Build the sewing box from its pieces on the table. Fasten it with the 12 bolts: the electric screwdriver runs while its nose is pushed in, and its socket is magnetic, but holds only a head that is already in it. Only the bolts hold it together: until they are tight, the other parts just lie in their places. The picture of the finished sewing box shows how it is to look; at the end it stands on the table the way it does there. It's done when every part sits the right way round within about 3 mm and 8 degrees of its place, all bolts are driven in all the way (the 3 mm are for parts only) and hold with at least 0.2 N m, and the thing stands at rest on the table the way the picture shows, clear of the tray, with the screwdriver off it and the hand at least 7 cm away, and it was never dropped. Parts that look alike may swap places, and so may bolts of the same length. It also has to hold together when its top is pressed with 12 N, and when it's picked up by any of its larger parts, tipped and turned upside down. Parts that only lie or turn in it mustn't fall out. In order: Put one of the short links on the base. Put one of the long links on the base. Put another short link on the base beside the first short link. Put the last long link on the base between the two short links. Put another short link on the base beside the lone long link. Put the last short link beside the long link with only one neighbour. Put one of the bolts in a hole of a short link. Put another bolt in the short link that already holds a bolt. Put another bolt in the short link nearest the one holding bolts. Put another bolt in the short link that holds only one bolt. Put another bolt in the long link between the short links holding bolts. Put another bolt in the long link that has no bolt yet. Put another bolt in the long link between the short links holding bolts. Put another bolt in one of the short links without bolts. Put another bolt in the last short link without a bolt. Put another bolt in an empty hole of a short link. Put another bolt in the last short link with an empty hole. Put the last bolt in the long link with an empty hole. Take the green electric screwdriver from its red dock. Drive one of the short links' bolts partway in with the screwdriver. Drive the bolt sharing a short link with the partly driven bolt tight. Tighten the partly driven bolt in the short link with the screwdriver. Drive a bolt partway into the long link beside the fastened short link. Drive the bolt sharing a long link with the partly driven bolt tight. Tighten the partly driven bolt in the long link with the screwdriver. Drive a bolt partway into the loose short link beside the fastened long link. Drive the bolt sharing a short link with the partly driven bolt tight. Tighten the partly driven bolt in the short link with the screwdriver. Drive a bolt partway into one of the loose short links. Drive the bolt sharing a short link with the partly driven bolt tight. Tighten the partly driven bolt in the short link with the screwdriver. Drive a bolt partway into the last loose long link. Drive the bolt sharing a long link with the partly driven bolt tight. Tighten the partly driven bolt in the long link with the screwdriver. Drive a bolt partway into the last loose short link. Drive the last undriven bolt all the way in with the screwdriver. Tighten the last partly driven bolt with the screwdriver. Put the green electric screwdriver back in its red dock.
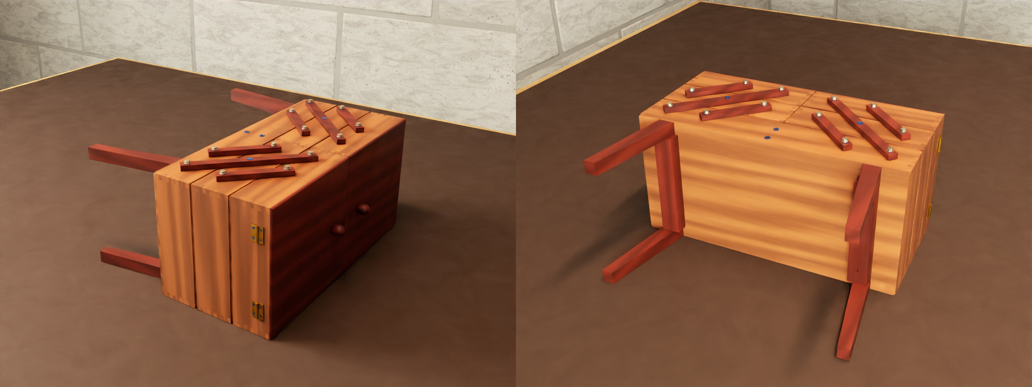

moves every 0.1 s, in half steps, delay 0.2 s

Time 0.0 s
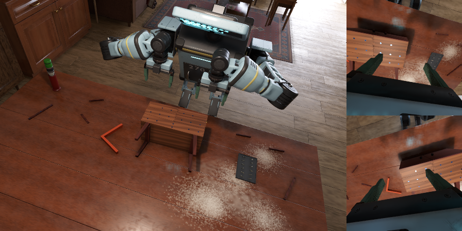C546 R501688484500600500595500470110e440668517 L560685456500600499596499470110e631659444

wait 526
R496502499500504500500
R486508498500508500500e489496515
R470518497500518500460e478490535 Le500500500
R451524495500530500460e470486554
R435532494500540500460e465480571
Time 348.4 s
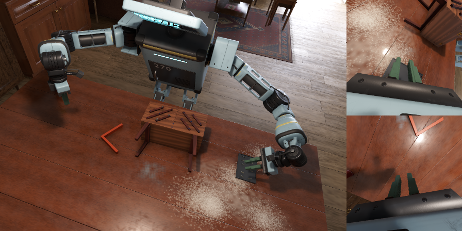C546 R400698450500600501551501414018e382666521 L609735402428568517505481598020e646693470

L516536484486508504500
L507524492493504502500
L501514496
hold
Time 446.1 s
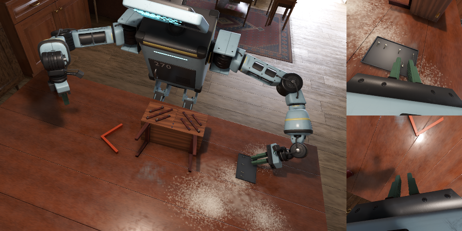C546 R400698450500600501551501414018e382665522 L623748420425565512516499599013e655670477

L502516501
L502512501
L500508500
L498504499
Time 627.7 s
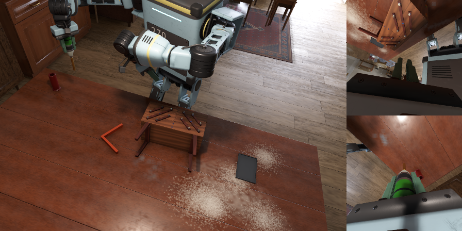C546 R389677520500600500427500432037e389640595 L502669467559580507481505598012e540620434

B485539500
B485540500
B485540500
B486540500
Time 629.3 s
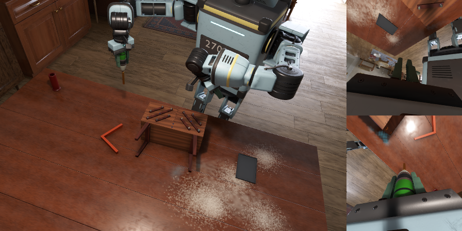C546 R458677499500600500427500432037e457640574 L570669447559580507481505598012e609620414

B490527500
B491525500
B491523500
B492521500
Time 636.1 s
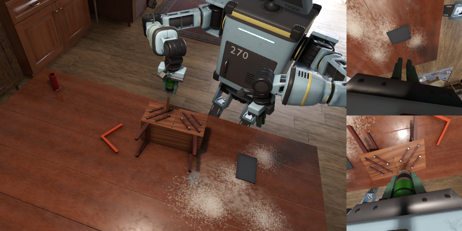C546 R514679459499600501404499526037e490639531 L610680418526596492576484563012e666616400

L519522460502564513500
L521520460500564515500
R500498500 L521520460498564514500
L522520459494564511500
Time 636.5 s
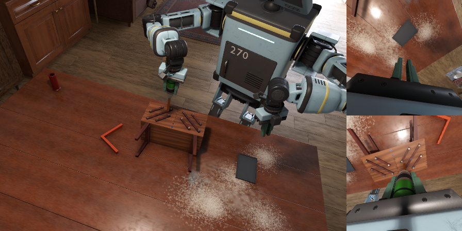C546 R515680459499600501404499529037e490639530 L614685409510599487598493520012e681621400

L521520460491564510500
L521520460488564511500
L521518460486564510500
L522516463487560508500
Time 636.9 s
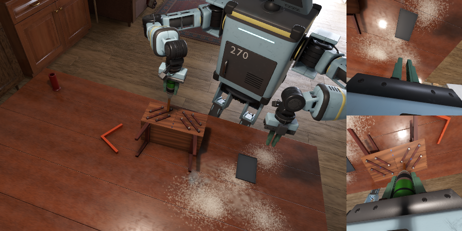C546 R515680459499600501404499528037e490639529 L619689400494598481596500472012e696625403

L519514468487552507500
L514510475487542507500
L510508482491528503500
L506506489493518502500
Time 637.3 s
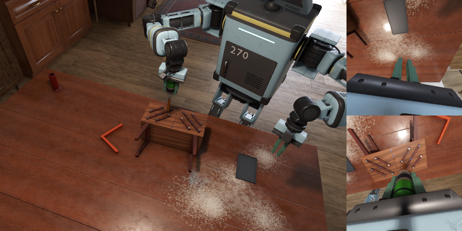C546 R515680459499600501404499528037e490639529 L623693392479595478576501435012e709629409

hold
hold
hold
hold
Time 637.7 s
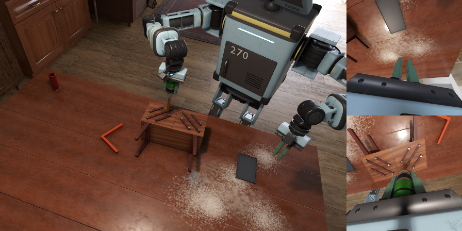C546 R515680459499600501404499528037e490639529 L624694390475594476568499427012e713630411

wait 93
R508500502
R519506506
R525514508
R522520505
R513520504
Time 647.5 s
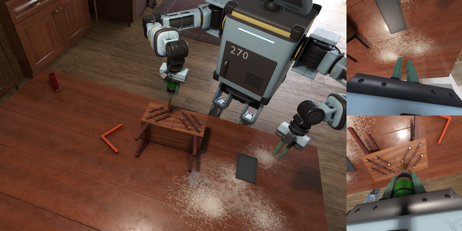C546 R517680459499600501404499528037e490640529 L624694390475594476568499427012e713630411

R506520502
R500514500
R500508500
R500504500
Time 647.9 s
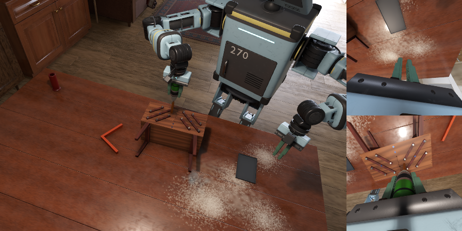C546 R520685460499600501404499528037e491642530 L624694390475594476568499427012e713630411

R499504502
hold
R502500501
hold
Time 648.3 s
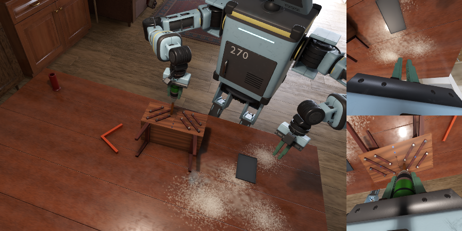C546 R520687460499600501404499528037e491643530 L624694390475594476568499427012e713630411

hold
R500500500
hold
hold
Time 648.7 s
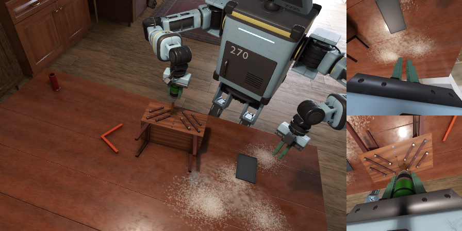C546 R520687460499600501404498528037e491643530 L624694391475594476568499427012e713630411

hold
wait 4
R500494500
R501482498
R499472496
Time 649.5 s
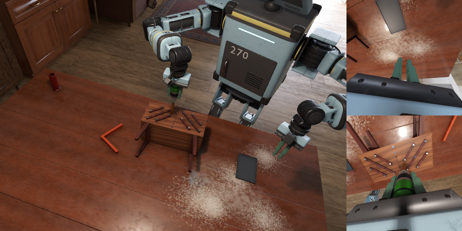C546 R520687460499600501404499528037e491643530 L624694391475594476568499427012e713630411

R496470492
R491480489
R485492483
R485500483
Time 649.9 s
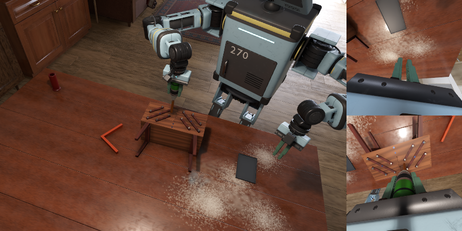C546 R519682459499600501404499528037e491641529 L624694391475594476568499427012e713630411

R490504486
hold
R499502497
R500500500
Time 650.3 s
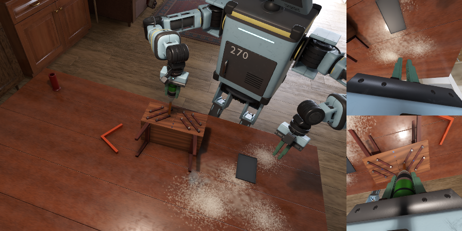C546 R516682456499600501404499528037e491641527 L624694390475594476568499427012e713630411

R500502500
hold
R502500501
R502500501
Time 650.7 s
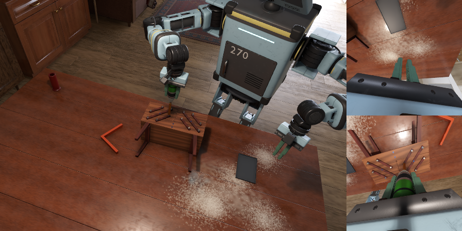C546 R516683456499600501404499528037e491641527 L624694391475594476568499427012e713630411

R500502500
R499502502498484499500
R497500501499454497500
R497498501499434497500
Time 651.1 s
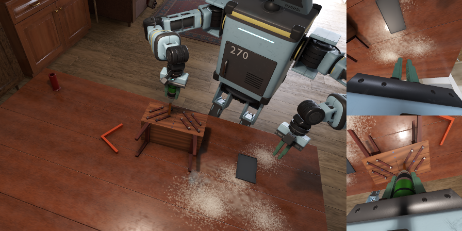C546 R517684456499600501404499527037e491641527 L624694391475594476568499427012e713630411

R497498501499428497500
R497498501499462497500
R498498499501528498500
R500498500503578499500
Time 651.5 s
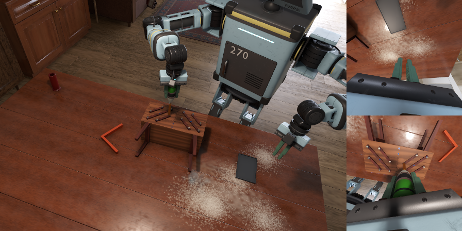C546 R516684456501600500402501482037e491641528 L624694391475594476568499427012e713630411

R502498501502598501500
R502498501502604501500
R500498500503606499500e500500500
R500498500503582499500
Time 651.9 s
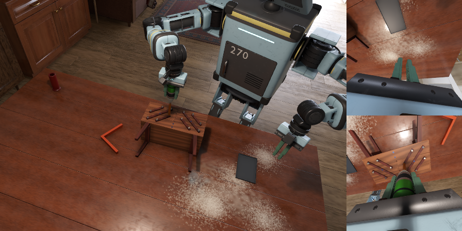C546 R516684456501600500408501538037e491642528 L624694390475594476568499427012e713630411

R500498500501538498500
R502498501501510498500
hold
hold
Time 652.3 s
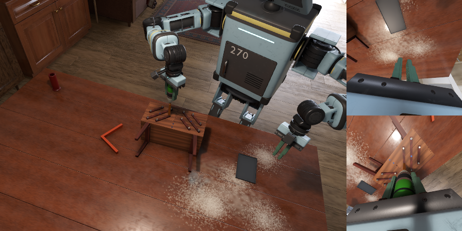C546 R516684456502600500435501576037e491642528 L624694390475594476568499427012e713630411

hold
hold
hold
hold
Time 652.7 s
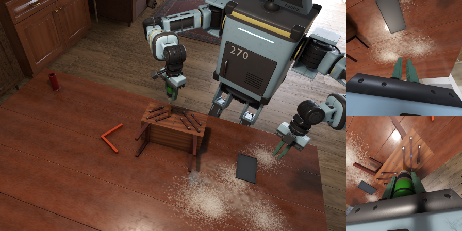C546 R516684456502600500435501576037e491642528 L624694390475594476568499427012e713630411

R500498500500496500500
R503500499499488502500
R505500497501480503500
R505500497501478503500
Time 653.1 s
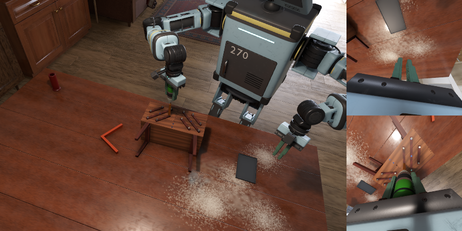C546 R516684456501600500434501575037e491642528 L624694391475594476568499427012e713630411

R505500497500478500500
R501500496500478500500
R501500498500478500500
R502500501498478499500
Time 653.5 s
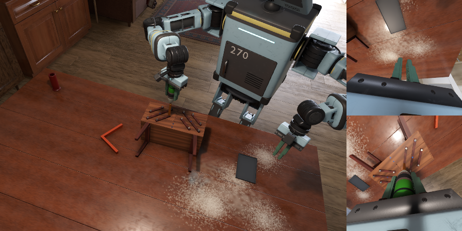C546 R517684456499600501422498563037e492642527 L624694391475594476568499427012e713630411

R503500503498478499500
R499500502499480497500
R497500501501480498500
R498500499501478498500
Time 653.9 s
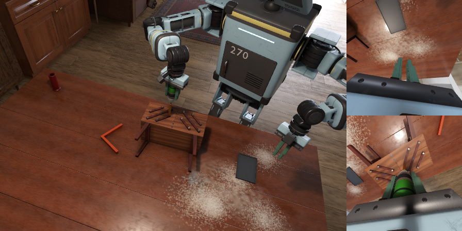C546 R517684456498600501413498549037e492642527 L624694391475594476568499427012e713630411

R500500500500478500500
R503500499500478500500
R503500499500484500500
R500500500500492500500
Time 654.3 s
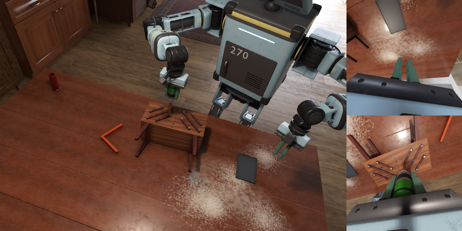C546 R517684456499600501406499534037e491641527 L624694391475594476568499427012e713630411

hold
hold
hold
hold
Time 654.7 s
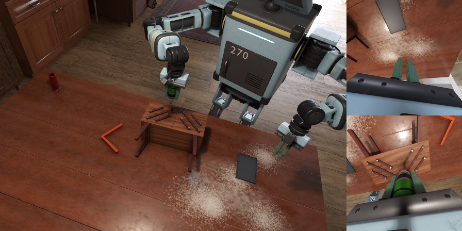C546 R517684456499600501404499528037e491641527 L624694391475594476568499427012e713630411

hold
hold
hold
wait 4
R500502500
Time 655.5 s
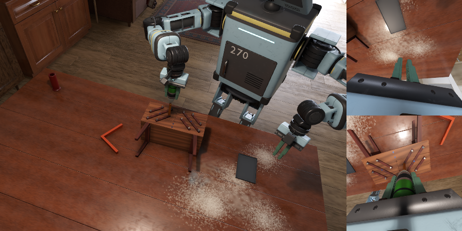C546 R517684456499600501404499529037e491641527 L624694391475594476568499427012e713630411

R500504500
R500506500
R500508500
hold
